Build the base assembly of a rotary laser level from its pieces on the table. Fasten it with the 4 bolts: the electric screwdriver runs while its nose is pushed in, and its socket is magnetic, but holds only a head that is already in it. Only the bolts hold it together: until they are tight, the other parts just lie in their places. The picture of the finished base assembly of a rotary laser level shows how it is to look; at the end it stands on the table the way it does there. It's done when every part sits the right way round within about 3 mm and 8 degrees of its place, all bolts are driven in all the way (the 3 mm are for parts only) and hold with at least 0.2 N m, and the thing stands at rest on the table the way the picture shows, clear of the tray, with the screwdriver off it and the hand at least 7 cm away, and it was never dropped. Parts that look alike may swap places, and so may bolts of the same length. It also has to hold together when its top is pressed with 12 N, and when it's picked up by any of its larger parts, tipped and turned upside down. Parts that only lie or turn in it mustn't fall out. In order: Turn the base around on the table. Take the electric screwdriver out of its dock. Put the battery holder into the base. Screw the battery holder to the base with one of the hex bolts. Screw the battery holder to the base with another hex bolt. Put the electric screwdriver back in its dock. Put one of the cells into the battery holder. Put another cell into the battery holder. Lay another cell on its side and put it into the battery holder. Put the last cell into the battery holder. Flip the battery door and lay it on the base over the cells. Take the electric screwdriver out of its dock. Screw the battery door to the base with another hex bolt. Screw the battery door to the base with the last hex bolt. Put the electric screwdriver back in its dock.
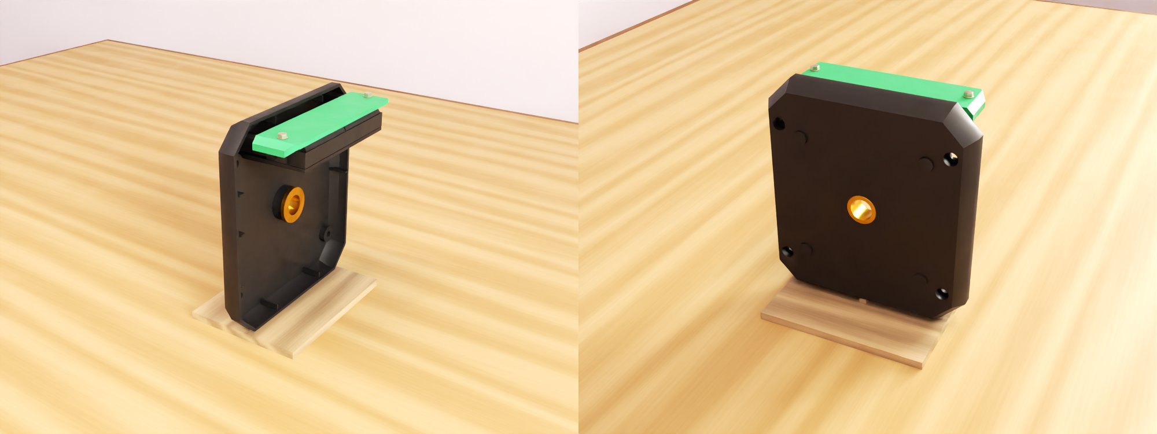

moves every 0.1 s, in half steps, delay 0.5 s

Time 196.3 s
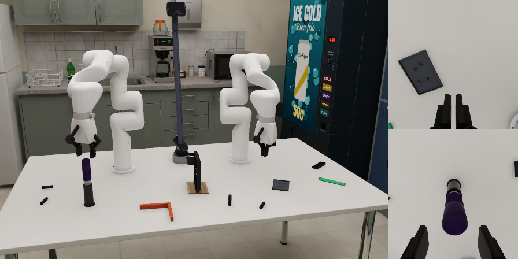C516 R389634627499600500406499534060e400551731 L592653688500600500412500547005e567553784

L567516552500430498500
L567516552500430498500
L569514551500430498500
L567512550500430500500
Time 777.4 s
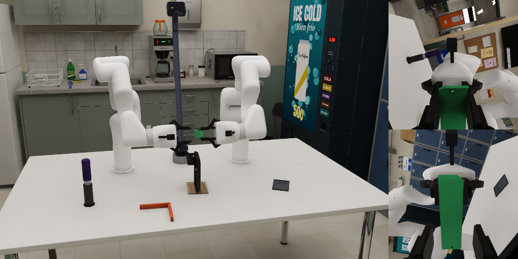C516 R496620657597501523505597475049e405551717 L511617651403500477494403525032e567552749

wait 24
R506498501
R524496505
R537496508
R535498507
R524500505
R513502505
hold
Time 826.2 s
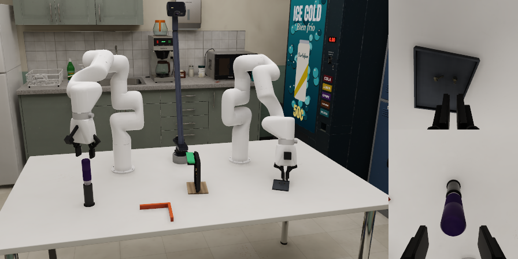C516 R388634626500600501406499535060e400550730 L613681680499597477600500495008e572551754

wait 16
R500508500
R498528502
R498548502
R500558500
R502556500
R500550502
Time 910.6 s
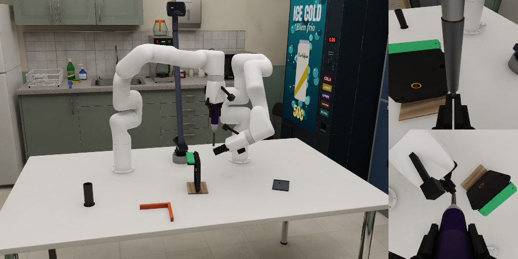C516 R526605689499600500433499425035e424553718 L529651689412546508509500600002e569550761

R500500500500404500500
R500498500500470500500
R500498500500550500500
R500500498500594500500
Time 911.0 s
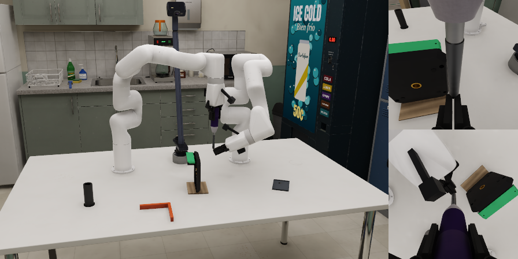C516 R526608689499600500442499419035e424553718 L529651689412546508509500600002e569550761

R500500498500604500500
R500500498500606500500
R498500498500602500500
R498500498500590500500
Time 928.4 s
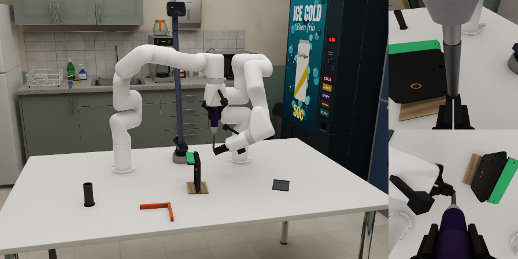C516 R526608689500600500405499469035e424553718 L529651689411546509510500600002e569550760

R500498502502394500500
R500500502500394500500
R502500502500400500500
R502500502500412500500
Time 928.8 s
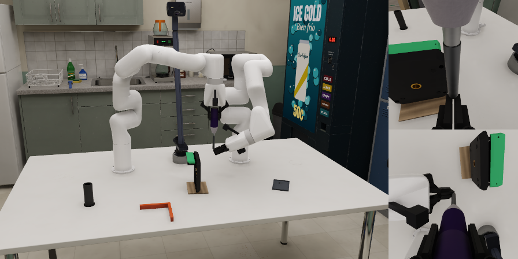C516 R526608689500600499400499494035e423552719 L529651689411546509510500600002e569550760

R500500500500450500500
R500500500500520500500
R500502498500566500500
R500502498500550500500
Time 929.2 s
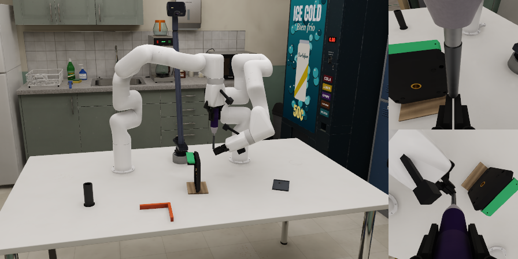C516 R526608689500600499435499424035e423553718 L529651689411546509510500600002e569550760

R500500498500516500500
hold
hold
hold
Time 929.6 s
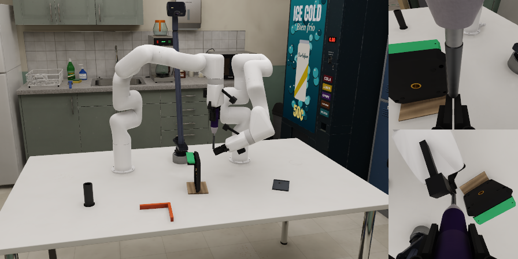C516 R526608689500600499445499416035e424553718 L529651689412546509510500600002e569550760

hold
hold
hold
hold
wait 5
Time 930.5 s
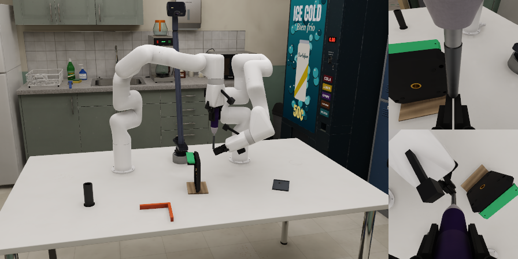C516 R526608689499600500434499425035e424553718 L529651689411546509510500600002e569550760

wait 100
L500500500500500500514
L500500500500500500508
hold
hold
hold
R500492500 L502500500
R500490500 L504498501
R500484500 L508496500
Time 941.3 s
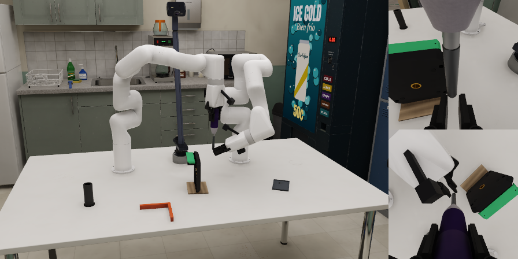C516 R526609689499600500434499425035e424553718 L529651689412546509510500600014e569550760

R500480502 L511494498
R500476502 L513492498
R492476500 L506490493500498498495
R468480496500498500500 L483480474501496496500
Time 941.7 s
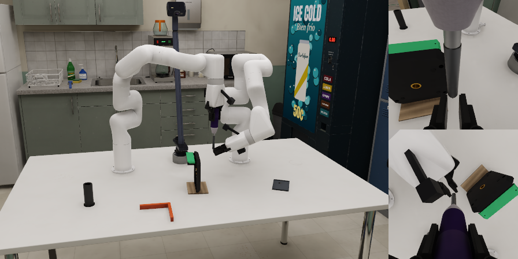C516 R526608689500600500434499425035e424553718 L529651689412546509510500600014e569550760

R443484489500496498500 L458470455499494494500
R428488483500494498500 L443462440499492494504
R424488483500492500500 L440462433499488494500
R424484483500492500500 L438464432500488492500
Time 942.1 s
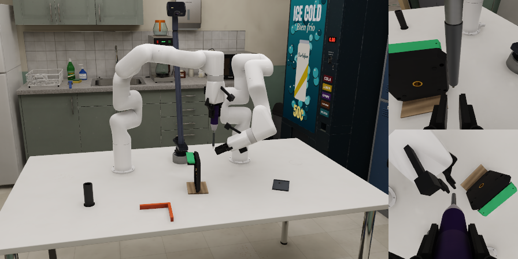C516 R525604689499600500434499425035e424553718 L532649688412546508509500600014e569550761

R429484486500494500500 L439472439500488492500
R439488488500494500500e458500524 L443488450499490494500
R451496490 L451504461499492496500
R471512492500498500500 L465522481498494498500
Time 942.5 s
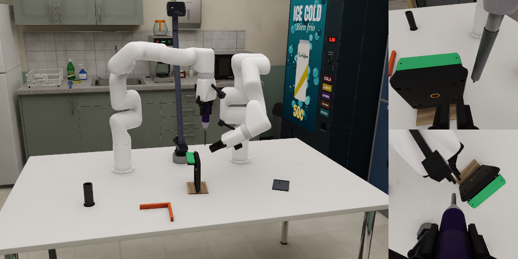C516 R513602687501600500437500422035e415551724 L522643678413550504504500600008e568550762

R486522497 L477528493
R496514497 L490520500
hold
hold
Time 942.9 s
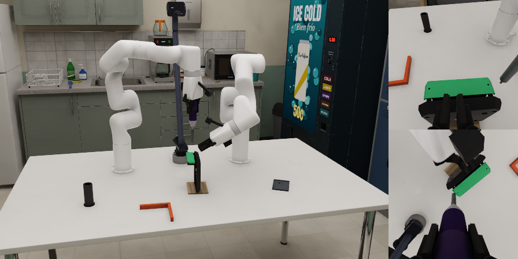C516 R499599683502600499441500419035e405550732 L510638665416554498498499600008e566550759

hold
hold
R500498500
hold
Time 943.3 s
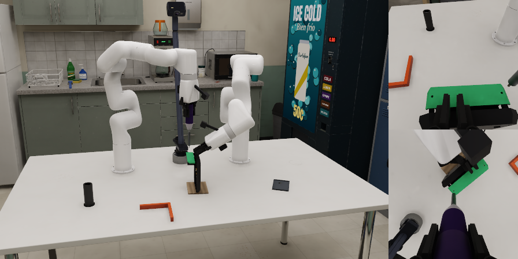C516 R496602683502600500442501419035e402551734 L505642664416555496496500600008e565551754

hold
hold
hold
hold
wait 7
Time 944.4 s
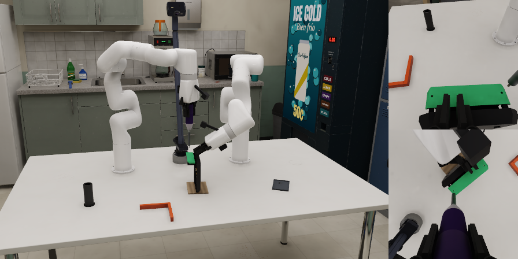C516 R496602683501600500442500419035e402551734 L506642664416555496495500600008e565551755

hold
hold
hold
hold
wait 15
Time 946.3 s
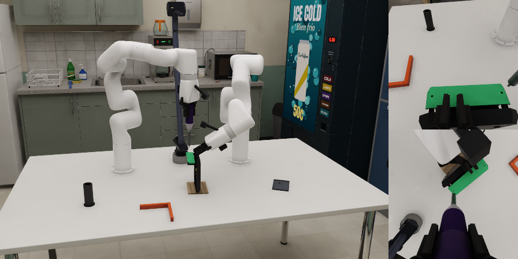C516 R496602683501600500442500419035e402551734 L506642664416555496495500600008e565551755

hold
hold
hold
hold
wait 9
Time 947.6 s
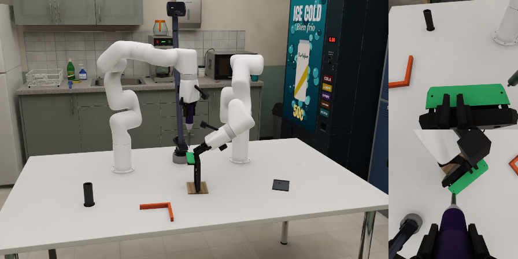C516 R496602683501600500442500419035e402551734 L506642664416555496495500600008e565551755

hold
hold
hold
hold
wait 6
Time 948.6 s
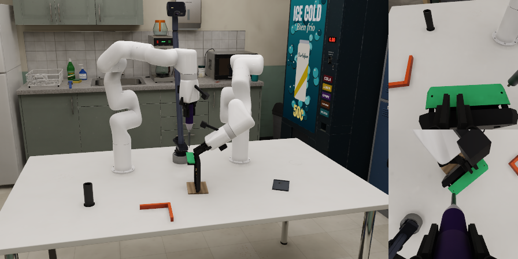C516 R496602683501600500442500419035e402551734 L506642664416555496495500600008e565551755

hold
hold
hold
hold
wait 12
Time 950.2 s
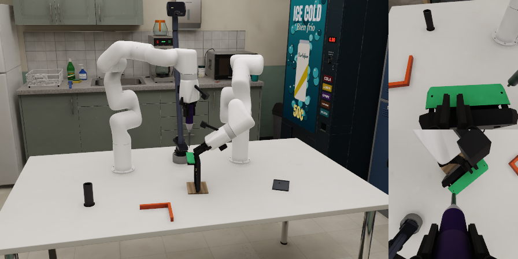C516 R496602683501600500442500419035e402551734 L506642664416555496495500600008e565551755

hold
hold
hold
hold
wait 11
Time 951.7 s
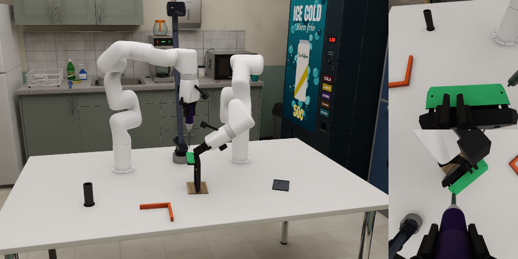C516 R496602683501600500442500419035e402551734 L506642664416555496495500600008e565551755

hold
hold
hold
hold
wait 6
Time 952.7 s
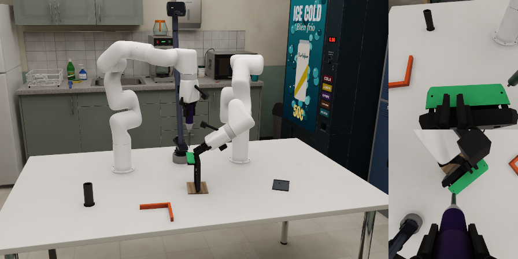C516 R496602683501600500442500419035e402551734 L506642664416555496495500600008e565551755

hold
hold
hold
hold
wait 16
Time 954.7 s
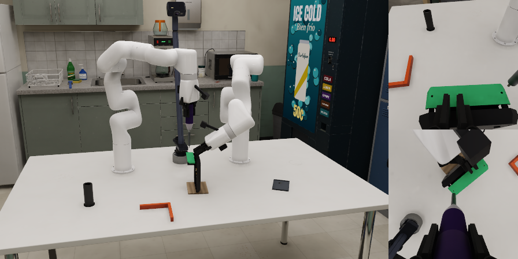C516 R496602683501600500442500419035e402551734 L506642664416555496495500600008e565551755

hold
hold
hold
hold
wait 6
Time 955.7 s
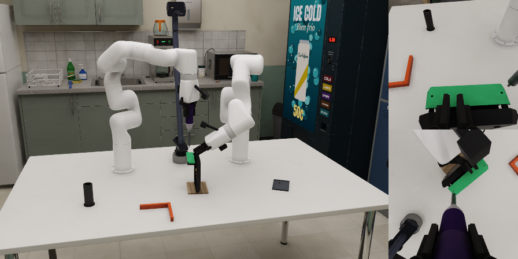C516 R496602683501600500442500419035e402551734 L506642664416555496495500600008e565551755

hold
hold
hold
hold
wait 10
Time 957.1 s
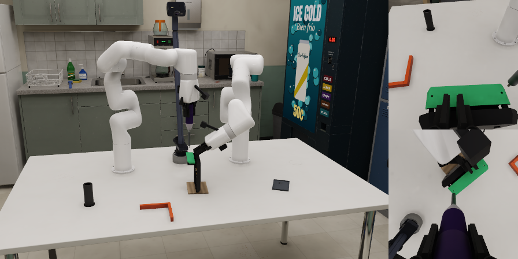C516 R496602683501600500442500419035e402551734 L506642664416555496495500600008e565551755

hold
hold
hold
hold
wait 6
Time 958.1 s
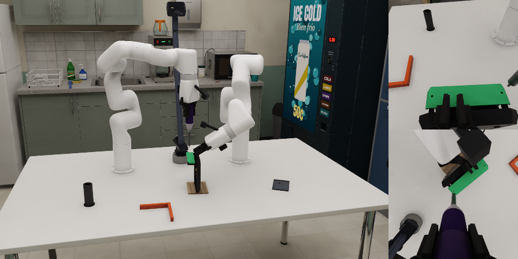C516 R496602683501600500442500419035e402551734 L506642664416555496495500600008e565551755

hold
hold
hold
hold
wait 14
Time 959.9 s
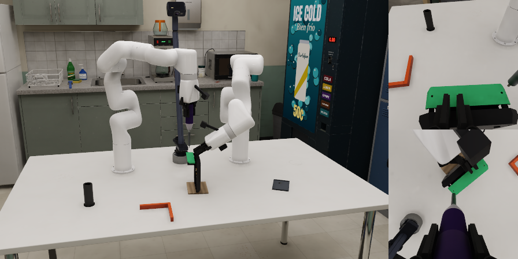C516 R496602683501600500442500419035e402551734 L506642664416555496495500600008e565551755

hold
hold
hold
hold
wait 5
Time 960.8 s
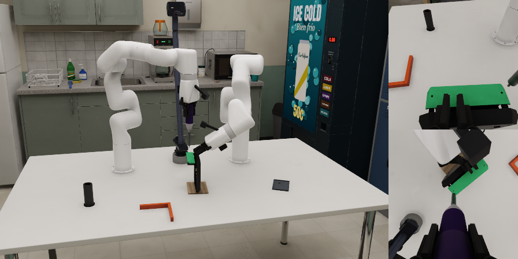C516 R496602683501600500442500419035e402551734 L506642664416555496495500600008e565551755

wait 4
R500502500
R498506500
R498508500500500498500
R498508498
R498510498
R500510500
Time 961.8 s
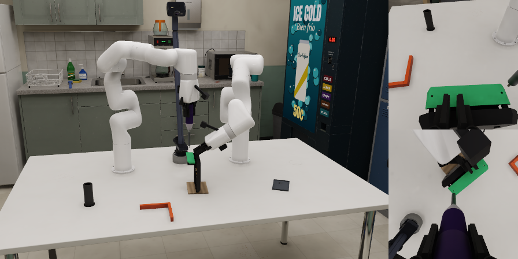C516 R496603683501600500442500419035e402551734 L506642664416555496495500600008e565551755

R502508500
R502506502
R500504502
R500502500
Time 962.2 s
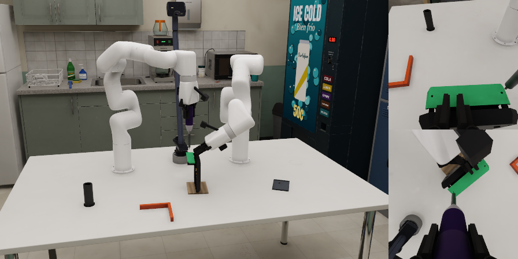C516 R496605682502600500442501419035e401551734 L506642664416555496495500600008e565551755

R500502500
hold
R500500500
R500500500
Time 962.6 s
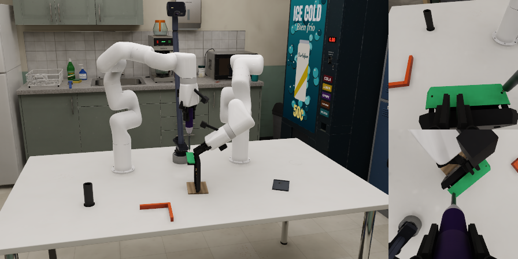C516 R496607683502600500442501419035e401551735 L506642664416555496495500600008e565551755

R500502500
R500504500
R498504500
R498506500
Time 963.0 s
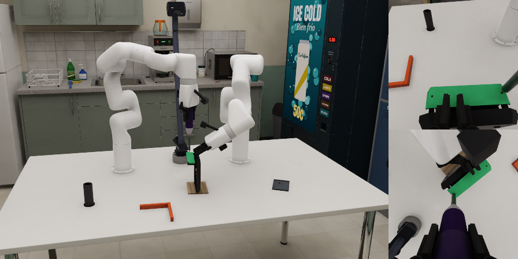C516 R496608683502600500442501419035e401551735 L506642664416555496495500600008e565551755

R500504500
R500506500
hold
R500502500
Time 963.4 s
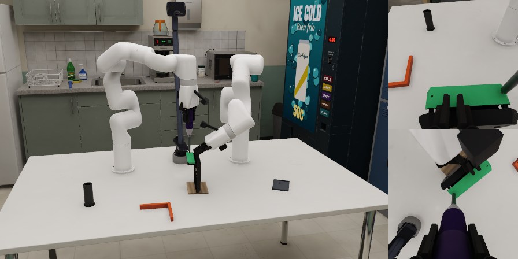C516 R496609683502600500442501419035e401551735 L506642664416555496495500600008e565551755

R500498500
hold
hold
hold
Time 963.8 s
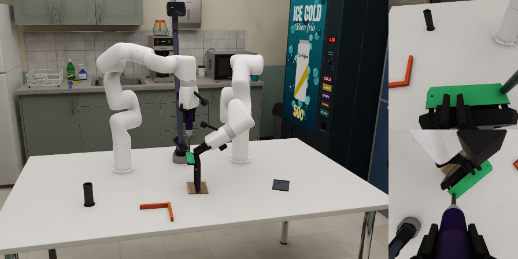C516 R496610683502600500442501419035e401551735 L506642664416555496495500600008e565551755

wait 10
R500502500 L500504500
R500506500 L500508500
R500510500 L500512500
L500510500
R500510500 L500510500
L500510500
L500514502
hold
L500512502
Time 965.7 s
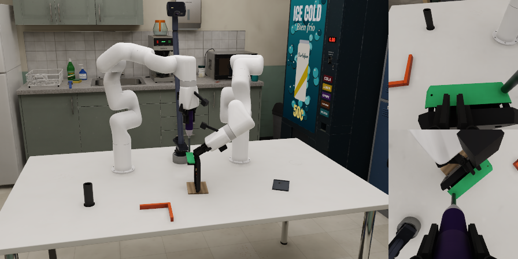C516 R496610683502600500442501419035e401551735 L506644664416555496495500600008e565551754

R500510500
hold
L500510502
hold
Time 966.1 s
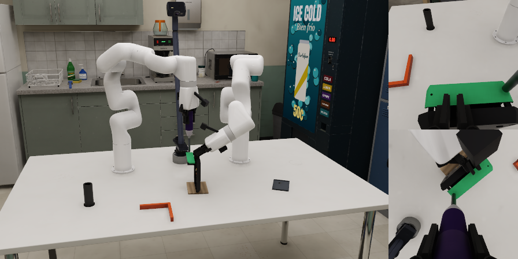C516 R496610683502600500442501419035e401551735 L506644664416554496496501600008e565551753

hold
hold
R498510500
hold
